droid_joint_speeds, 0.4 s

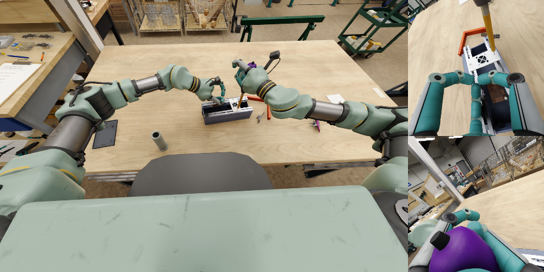R joints 64 58 -82 128 -9 -46 -102, 573 -143 251, 87 50 -3, 19 -40 -90, 10, tips 0 -1 137, -14 -8 56, 18 -12 84. L joints 72 20 -85 84 -94 42 -127, 555 -115 103, 11 -80 -59, -98 -19 7, 8, tips 0 12 133, 10 -6 132, -10 -6 132. Torso joints 315. Base. Camera 92 -5 572, 49 -2 -87, -5 -100 0

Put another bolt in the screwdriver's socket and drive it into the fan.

[-0.01, -0.01, 0.00, -0.01, -0.01, 0.00, 0.00, 1.00, 0.000, 0.001, -0.002, 0.001, 0.001, 0.003, 0.000, 0.000, 0.000, 0.00, 0.00, 0.00, 0.00, 0.00, 0.00, 0.00, 0.95, 0.000, 0.000, 0.000, 0.000, 0.000, 0.000, 0.000, 0.000, 0.000, 0.000, 0.000, 0.000, 0.000]
